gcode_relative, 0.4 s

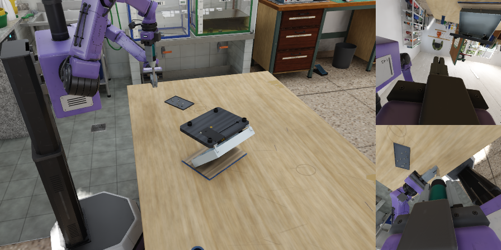R 406 28 355, -1 1 -100, -65 -76 0, 36. L 413 34 219, -25 -96 -11, 97 -26 0, 2. Base. Camera 7 -1210 827, 35 76 -55, 90 -43 -1

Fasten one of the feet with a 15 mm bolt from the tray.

T1 G91 G1 X0.0 Y0.0 Z0.0 A0.0 B0.0 C0.0 S26.0
T2 G91 G1 X0.4 Y0.1 Z-0.3 A0.0 B0.0 C0.0 S14.7
